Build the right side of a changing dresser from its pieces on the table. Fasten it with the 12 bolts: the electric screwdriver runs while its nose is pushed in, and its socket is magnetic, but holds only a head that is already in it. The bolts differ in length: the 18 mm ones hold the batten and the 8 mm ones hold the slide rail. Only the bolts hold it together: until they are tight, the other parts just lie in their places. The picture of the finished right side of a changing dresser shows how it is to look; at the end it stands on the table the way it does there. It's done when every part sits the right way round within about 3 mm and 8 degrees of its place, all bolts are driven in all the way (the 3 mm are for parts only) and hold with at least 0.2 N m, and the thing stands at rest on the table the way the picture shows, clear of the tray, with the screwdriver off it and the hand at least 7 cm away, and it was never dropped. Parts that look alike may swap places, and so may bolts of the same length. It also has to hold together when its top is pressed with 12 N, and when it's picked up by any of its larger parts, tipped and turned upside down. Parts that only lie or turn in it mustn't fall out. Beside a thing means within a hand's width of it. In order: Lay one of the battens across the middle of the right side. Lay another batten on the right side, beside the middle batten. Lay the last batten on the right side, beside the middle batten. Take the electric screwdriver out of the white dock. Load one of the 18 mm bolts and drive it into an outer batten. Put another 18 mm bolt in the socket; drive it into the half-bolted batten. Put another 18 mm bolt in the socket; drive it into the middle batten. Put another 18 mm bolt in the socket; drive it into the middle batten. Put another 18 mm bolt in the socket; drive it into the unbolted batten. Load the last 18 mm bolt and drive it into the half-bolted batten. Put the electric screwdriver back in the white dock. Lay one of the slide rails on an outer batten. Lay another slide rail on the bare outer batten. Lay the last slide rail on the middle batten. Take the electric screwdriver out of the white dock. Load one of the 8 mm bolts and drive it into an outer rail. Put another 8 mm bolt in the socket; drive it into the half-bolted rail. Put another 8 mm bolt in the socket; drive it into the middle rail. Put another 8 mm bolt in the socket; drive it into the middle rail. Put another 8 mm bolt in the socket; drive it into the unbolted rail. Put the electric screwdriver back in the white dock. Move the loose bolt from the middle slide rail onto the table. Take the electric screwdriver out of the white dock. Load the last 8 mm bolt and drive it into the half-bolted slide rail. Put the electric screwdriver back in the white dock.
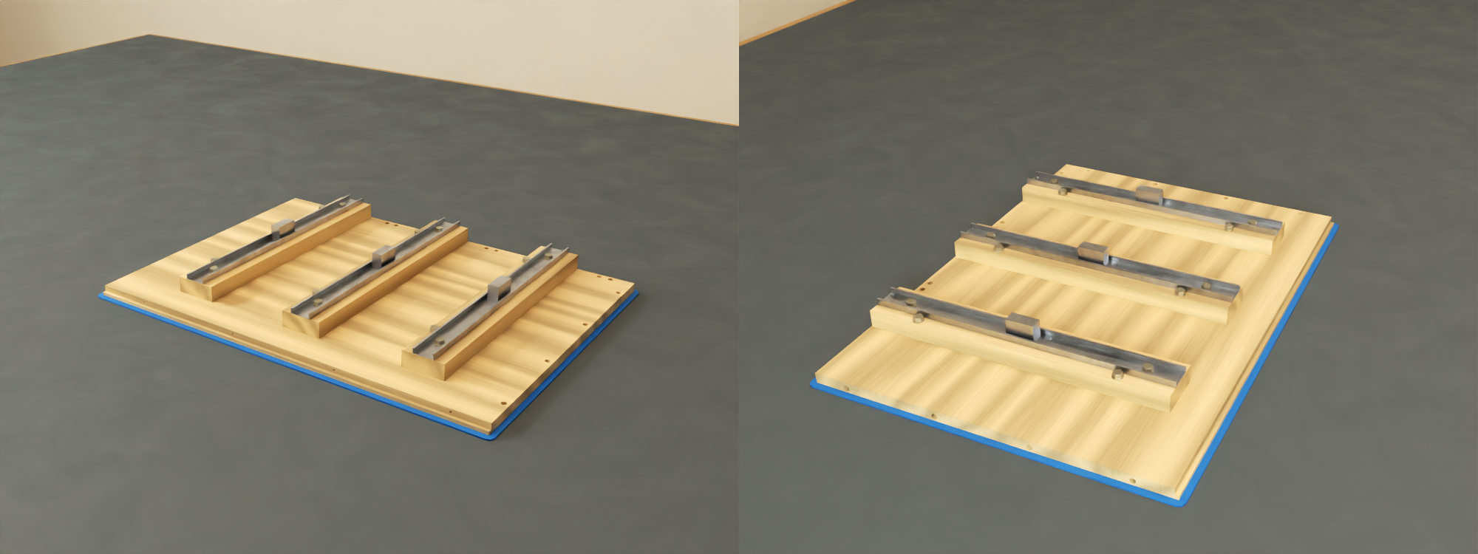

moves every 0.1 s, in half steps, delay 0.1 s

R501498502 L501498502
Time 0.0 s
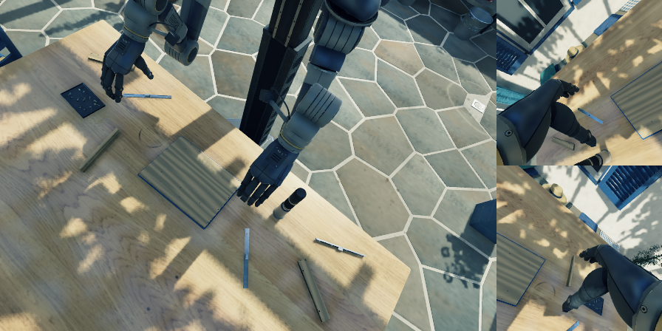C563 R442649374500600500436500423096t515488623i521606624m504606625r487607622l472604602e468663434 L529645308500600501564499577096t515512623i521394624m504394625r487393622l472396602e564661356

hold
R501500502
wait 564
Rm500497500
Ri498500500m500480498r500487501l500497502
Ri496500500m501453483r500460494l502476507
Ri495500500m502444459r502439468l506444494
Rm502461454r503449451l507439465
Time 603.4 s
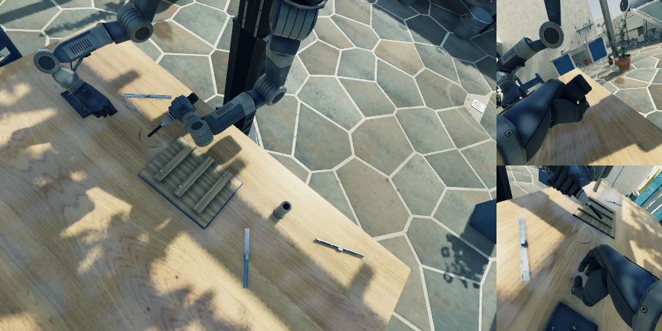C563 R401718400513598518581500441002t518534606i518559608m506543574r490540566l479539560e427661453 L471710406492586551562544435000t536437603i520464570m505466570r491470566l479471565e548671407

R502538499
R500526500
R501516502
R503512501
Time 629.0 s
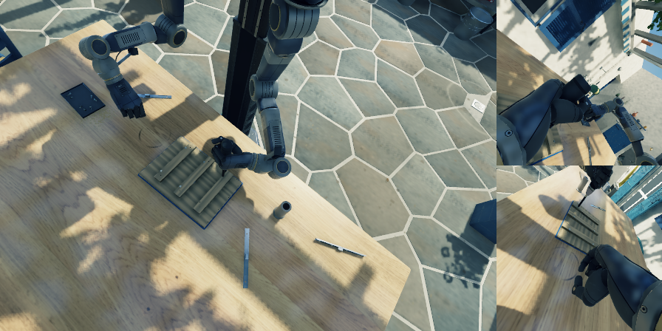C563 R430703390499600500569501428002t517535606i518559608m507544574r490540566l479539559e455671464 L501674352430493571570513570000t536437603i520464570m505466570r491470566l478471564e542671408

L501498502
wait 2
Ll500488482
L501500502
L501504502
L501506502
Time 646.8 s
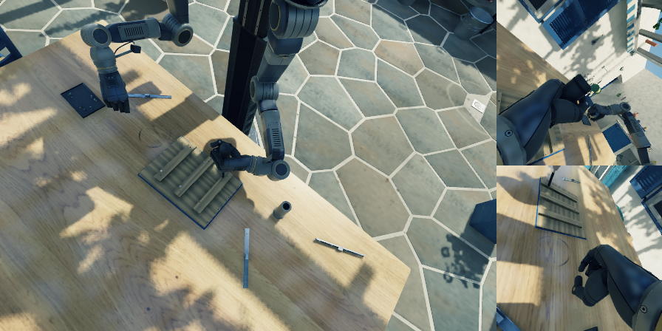C563 R420701394498600503531503405002t517535606i518559608m507544574r490540566l479539559e461672467 L500676349430491570570507571000t536437603i520464570m505466570r491470566l479471564e543671406

R454502521503560503500 L482504456529500485500
R452502521503558503500 L481506454529498487500r499489489
R451506522501558504500 L482508457528500488500
R451506522502560506500 L484506461526500489500
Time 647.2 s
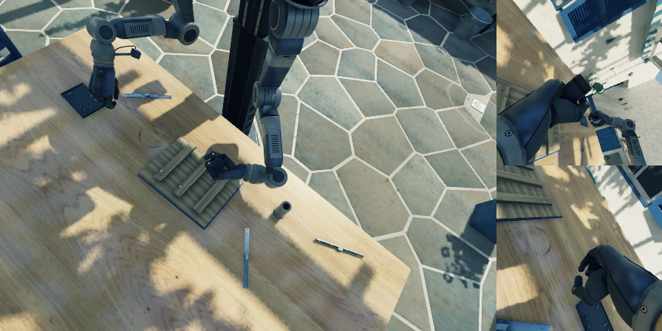C563 R409702399498600505486505401002t517535606i518559608m507544574r490540566l479539559e466672470 L495677339428482567569485570000t536437603i520464570m505466570r491470566l479471564e545672400

R452506521503560503500 L487500469520498491500
R452506521503558503500 L491490476512500493500
R449508523503560503500 L495478485505500496500m500490489
R449508523501560504500 L496468495
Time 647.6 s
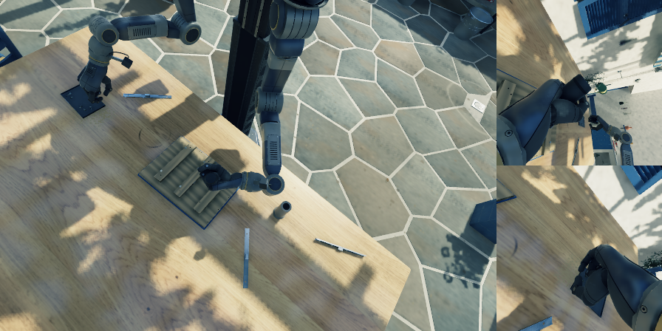C563 R398703403499600508443506418002t517535606i518559608m507544574r490540566l479539559e467672471 L492677331427476564568469566000t536437603i520464570m505466570r491470566l479471564e546671394

R449508525502560506500 L494460506493502498500
R449508525504560505500 L493460515486504497500
R449508523503560503500 L489472527476510492500
R449510523501560504500 L483484540464516488500
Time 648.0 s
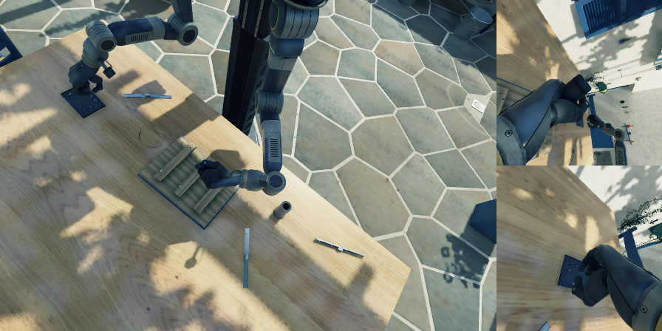C563 R386705409500599510412505452002t517535606i518559608m507544574r490540566l479539559e464672469 L491669332428480566569471567000t536437603i520464570m505466570r491470566l479471564e546671394

R449510523501560504500 L479498548453522487500
R451510522503560503500 L479508552446526486500
R452510521503560503500e445492471 L477512555443526484500
R455508523503560503500 L476516558445524484500
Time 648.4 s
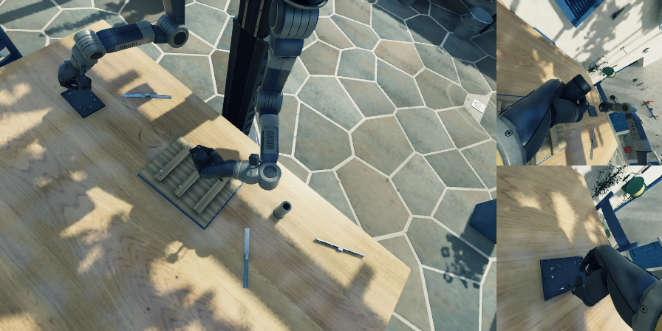C563 R375708413503599511400504497002t517535606i518559608m507544574r490540566l479539559e455671463 L487670342439510578577486562000t536437603i520464570m505466570r491470566l479471564e546671395

R455508523501560504500 L477518561445524484500
R458508519501558504500 L478520563445524484500
R462508518501552502500 L477522561445524484500
R466506517501544502500 L476522562446526486500m500490489
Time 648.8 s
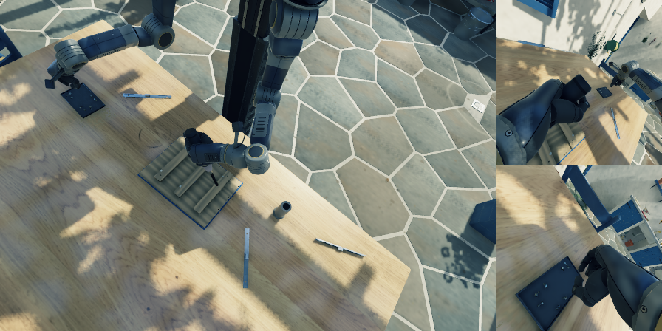C563 R364710418506599511409501542002t517535606i518559608m507544574r490540566l479539559e443668456 L482676355457550575587500550000t536437603i520464570m505466570r491470566l479471564e545672401

R473506514503532501500 L476524564446526486500
R484504510503518501500 L477528566443524484500
R494500506 L476530568443524484500r499489488
R499498503498502501500 L476530568444524486500
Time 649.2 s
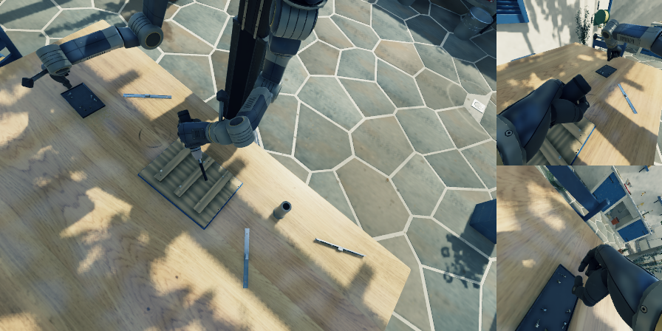C563 R358712420508599510422500563002t517535606i518559608m507544574r490540566l479539559e436664450 L477684368478581554595506530000t536437603i520464570m505466570r491470566l479471564e546671411

L476532570444526486500l500488482
L478532570448528487500
L480532569459530493500e529482540
L480534567473536501500
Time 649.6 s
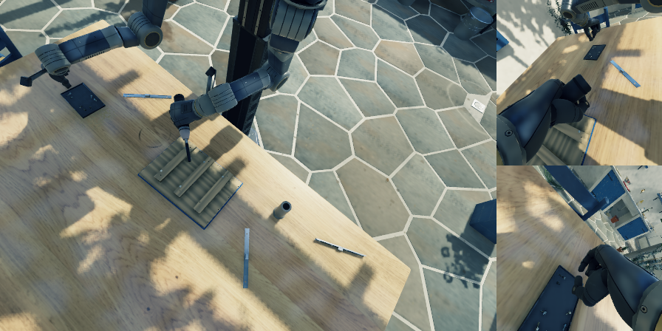C563 R358712421508599510423500564002t517535606i518559608m507544574r490540566l479539559e435664450 L472692382495598520600503508000t536437603i520464570m505466570r491470566l479471564e552668423

L479536561493542511500
L484534555512546515500
L486530550521548518500
L485528548526550520500r499489489
